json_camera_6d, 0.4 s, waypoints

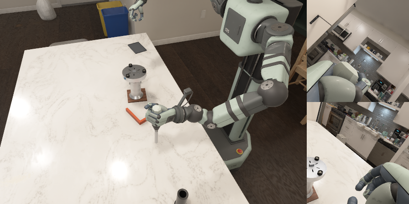R -89 -457 1195, 12 94 32, -80 28 -53, 6, tips 15 26 90, 15 53 92, 5 36 62, -8 34 55. L -36 21 732, -92 -37 11, 30 -53 79, 0, tips 31 -53 87, 17 -31 65, 5 -27 62, -7 -23 59. Base. Camera 1613, -1 -71 -70
{"right": {"position": [-0.089, -0.457, 1.195], "rotation": [0.589, 0.187, -0.786, -0.799, 0.283, -0.531], "gripper": 0.006, "thumb": [0.015, 0.026, 0.090], "index": [0.015, 0.053, 0.092], "middle": [0.005, 0.036, 0.062], "ring": [-0.008, 0.034, 0.055]}, "left": {"position": [-0.036, 0.021, 0.732], "rotation": [0.231, -0.766, -0.600, 0.304, -0.529, 0.792], "gripper": 0.000, "thumb": [0.031, -0.053, 0.087], "index": [0.017, -0.031, 0.065], "middle": [0.005, -0.027, 0.062], "ring": [-0.007, -0.023, 0.059]}, "base": [0.000, 0.000, 0.000]}

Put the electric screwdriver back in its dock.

{"right": {"position": [-0.089, -0.457, 1.195], "rotation": [0.589, 0.186, -0.787, -0.799, 0.282, -0.531], "gripper": 0.006, "thumb": [0.015, 0.026, 0.090], "index": [0.015, 0.052, 0.091], "middle": [0.005, 0.037, 0.062], "ring": [-0.008, 0.033, 0.055]}, "left": {"position": [-0.036, 0.020, 0.732], "rotation": [0.227, -0.768, -0.598, 0.306, -0.527, 0.793], "gripper": 0.000, "thumb": [0.028, -0.063, 0.081], "index": [0.017, -0.037, 0.043], "middle": [0.005, -0.038, 0.045], "ring": [-0.008, -0.034, 0.042]}, "base": [-0.012, 0.108, -0.002]}
